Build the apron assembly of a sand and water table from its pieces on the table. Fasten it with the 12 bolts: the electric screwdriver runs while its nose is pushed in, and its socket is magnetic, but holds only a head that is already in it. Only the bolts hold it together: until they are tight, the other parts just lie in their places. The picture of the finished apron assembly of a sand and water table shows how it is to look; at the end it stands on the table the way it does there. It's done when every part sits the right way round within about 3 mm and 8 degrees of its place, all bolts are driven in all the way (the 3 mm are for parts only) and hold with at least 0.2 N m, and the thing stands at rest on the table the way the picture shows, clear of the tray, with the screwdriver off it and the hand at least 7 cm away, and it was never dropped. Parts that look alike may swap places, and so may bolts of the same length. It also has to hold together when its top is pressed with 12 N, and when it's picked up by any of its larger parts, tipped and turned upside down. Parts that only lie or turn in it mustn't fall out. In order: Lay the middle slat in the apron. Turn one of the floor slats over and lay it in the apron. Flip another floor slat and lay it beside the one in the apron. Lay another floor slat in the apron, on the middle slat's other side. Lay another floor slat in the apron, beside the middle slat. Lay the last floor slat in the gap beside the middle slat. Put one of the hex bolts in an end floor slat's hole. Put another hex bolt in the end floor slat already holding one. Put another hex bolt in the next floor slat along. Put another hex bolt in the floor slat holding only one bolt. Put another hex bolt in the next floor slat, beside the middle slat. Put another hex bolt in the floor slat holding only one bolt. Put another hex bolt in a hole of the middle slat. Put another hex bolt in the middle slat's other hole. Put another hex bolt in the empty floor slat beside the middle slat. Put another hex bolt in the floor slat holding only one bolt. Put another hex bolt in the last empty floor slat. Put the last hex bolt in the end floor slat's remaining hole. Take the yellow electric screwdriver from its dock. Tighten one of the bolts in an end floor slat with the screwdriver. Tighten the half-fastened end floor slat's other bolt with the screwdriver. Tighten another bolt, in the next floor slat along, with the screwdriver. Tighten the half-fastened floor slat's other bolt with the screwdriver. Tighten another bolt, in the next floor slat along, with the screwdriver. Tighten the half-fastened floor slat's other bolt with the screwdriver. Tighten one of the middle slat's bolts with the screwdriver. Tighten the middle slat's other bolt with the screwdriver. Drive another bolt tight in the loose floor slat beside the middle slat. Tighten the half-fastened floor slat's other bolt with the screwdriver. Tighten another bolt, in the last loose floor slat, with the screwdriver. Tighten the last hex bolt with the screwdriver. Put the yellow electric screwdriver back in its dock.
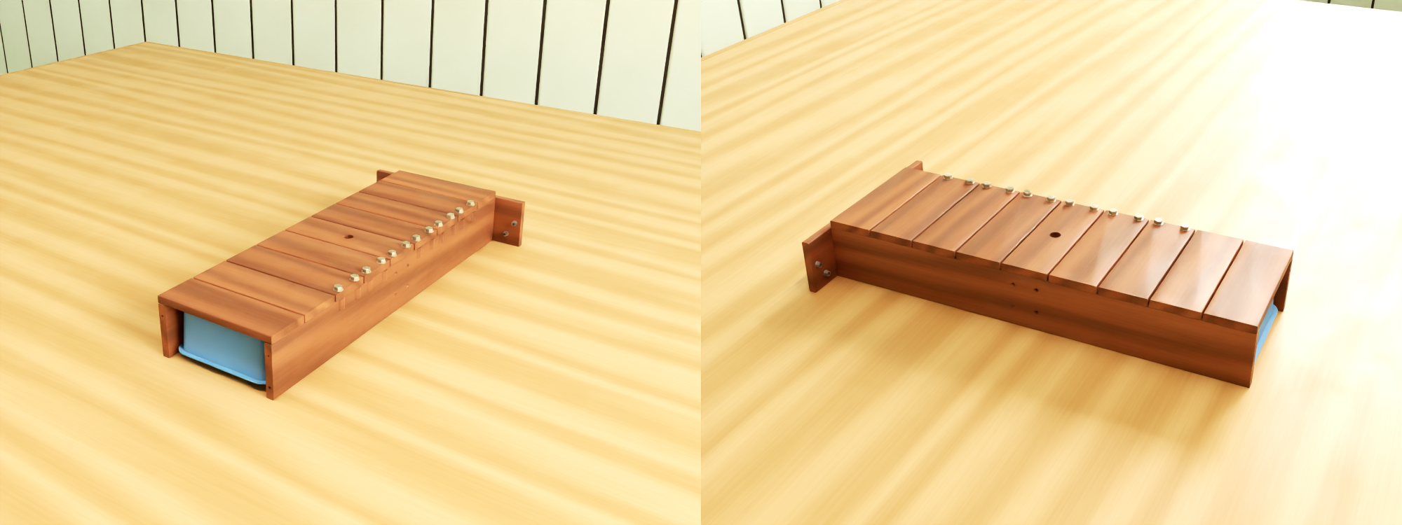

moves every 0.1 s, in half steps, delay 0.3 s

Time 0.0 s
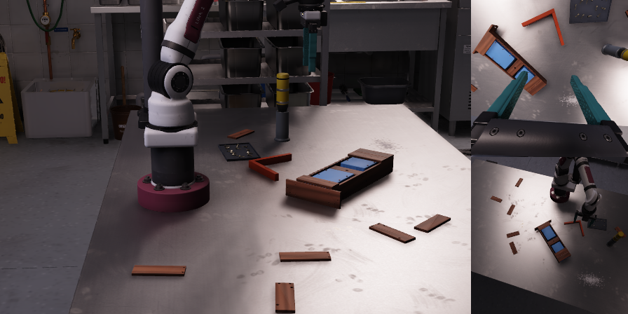C518 R548590716499600500495500600080

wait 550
R494506509500500500466
R484516524
R472528543500496500500
R462538561500490500500
R456544572500484500500
R455548579502478500500
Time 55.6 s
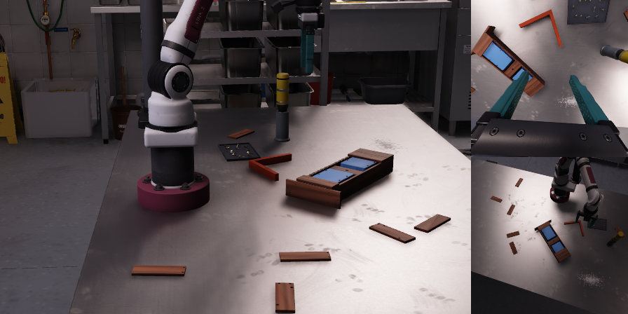C518 R546592720499600500495500600069

R454552583502472502500
R454552585502470502500
R452550585502468500500
R450550584502468500500
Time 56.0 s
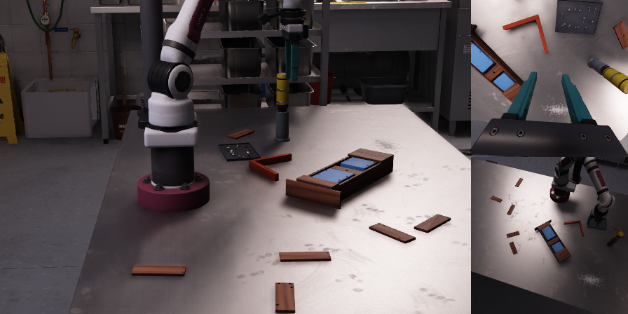C518 R537601734500600499482501598046

R450550584502468500500
R452550583502468502500
R452552583504468501500
R450552582504468499500
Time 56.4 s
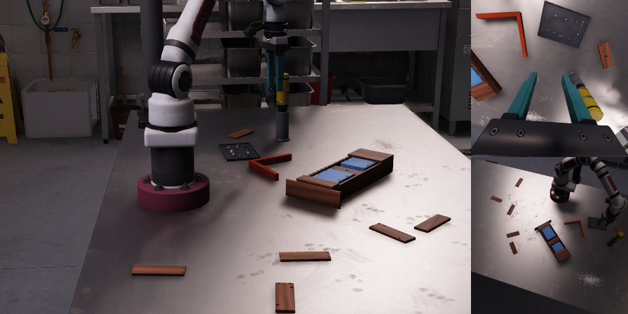C518 R527612751499600498461501592046

R449554580502468500500
R453558577502470502500
R457566576504470501500
R458572574504470499500
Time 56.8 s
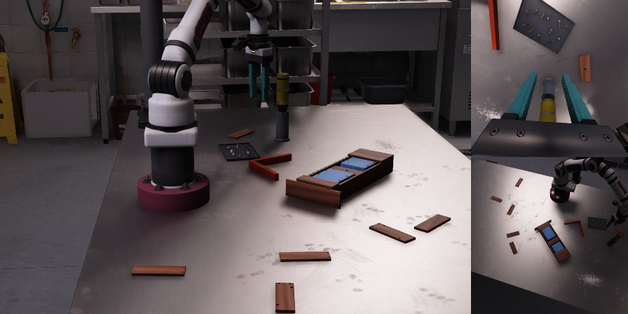C518 R517622768500600499442501581046

R463576567504472499500
R467582558502478500500
R474580544502486500500
R485570528
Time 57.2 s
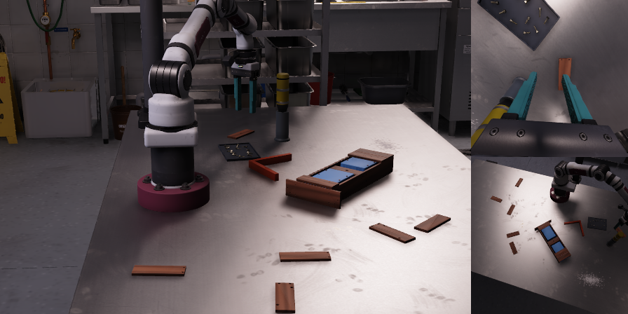C518 R507636782500600498426501567046

R495554515504496501500
R500538508
R503522504
hold
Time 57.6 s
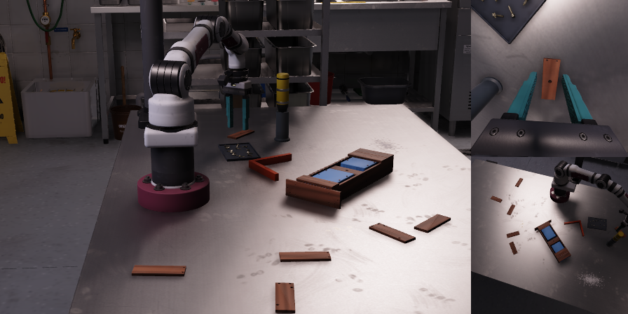C518 R503651790500600498421501561046

R500502500
hold
hold
hold
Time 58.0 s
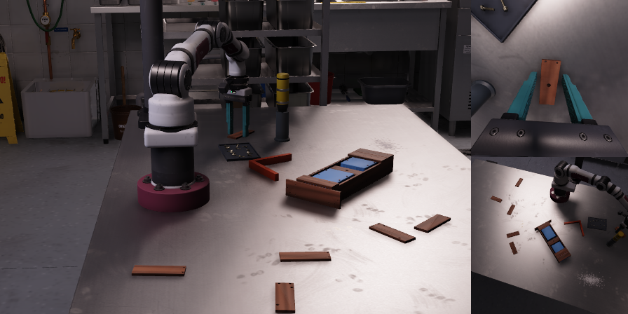C518 R503655790499600500420500560046

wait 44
R500504500
R500506500500500500497
hold
hold
R500500500500500500497
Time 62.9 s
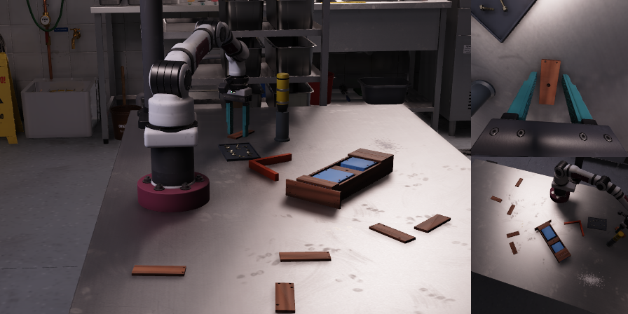C518 R503655790499600500420500560046

hold
R500500500500500500497
hold
R500500500500500500497
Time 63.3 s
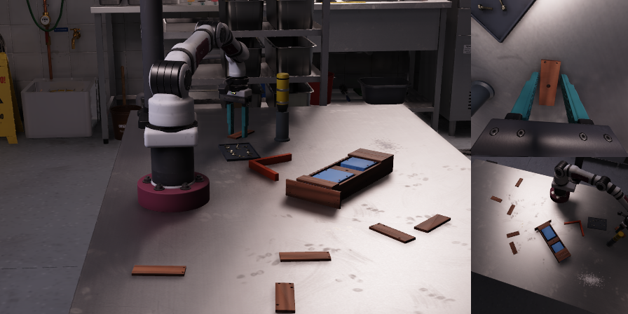C518 R503656790499600500420500560040

hold
R500500500500500500497
hold
hold
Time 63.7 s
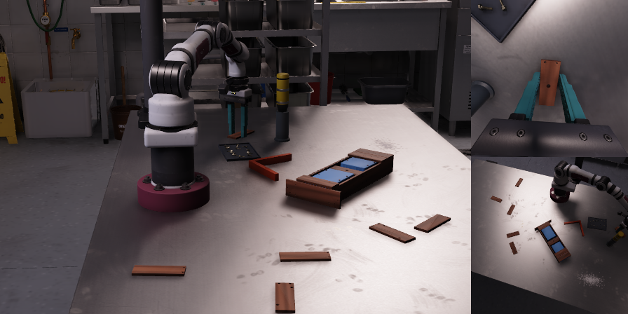C518 R503656790499600500420500560034

R500490500
R502468500
R502444500500502500497
R500420500500504500500
R498406500500508500500
R500398498498512500500
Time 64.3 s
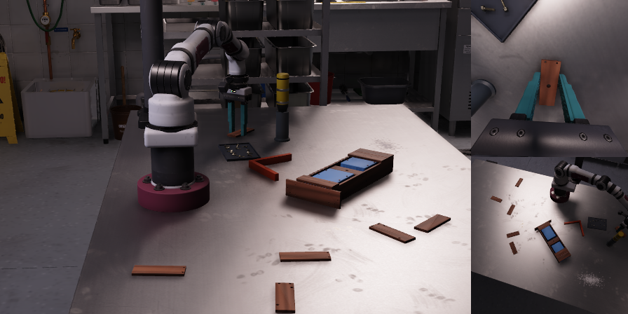C518 R503653790499600500420500560033

R503394493498516500500
R509394484498520500500
R517396472498526500500
R522400461498530500500
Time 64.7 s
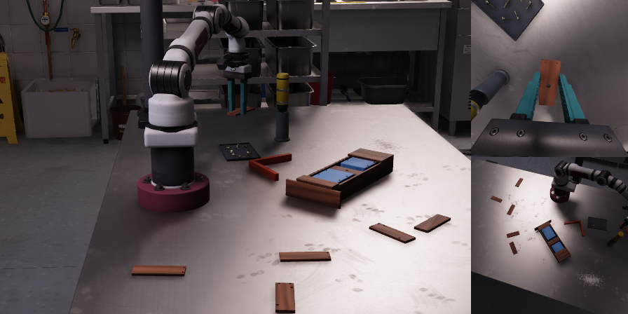C518 R503635790499600500423499564032

R528410449498530500500
R536422435498532500500
R540434424498532500500
R548448417498532500500
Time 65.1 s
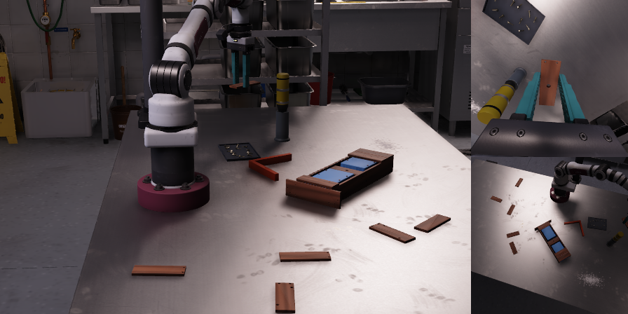C518 R506613786499600500435499576032

R553462411498532500500
R554474407498532500500
R554484403498532500500
R555494401496532501500
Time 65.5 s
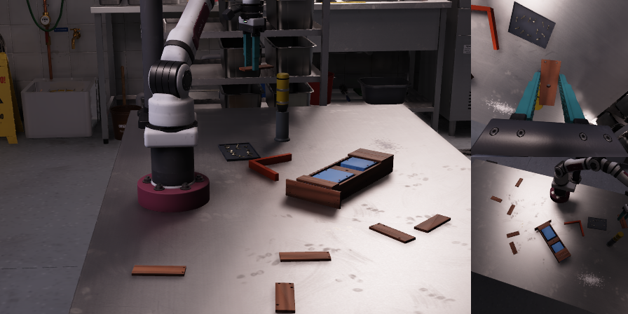C518 R514600772499600501454499589032

R555500401496532501500
R555502401496532499500
R552500404498534498500
R552500404498534498500
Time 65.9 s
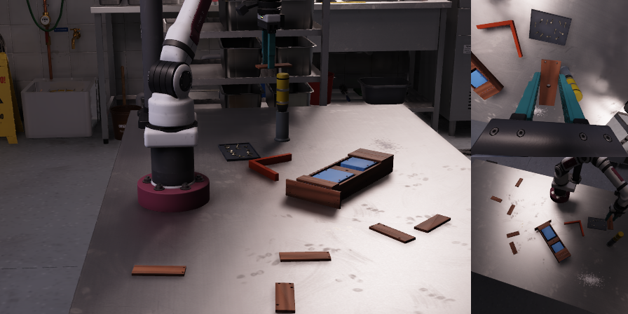C518 R525596753499600501475498597032

R554500403498532500500
R557502402498532500500
R556504405498532500500
R554510407496532499500
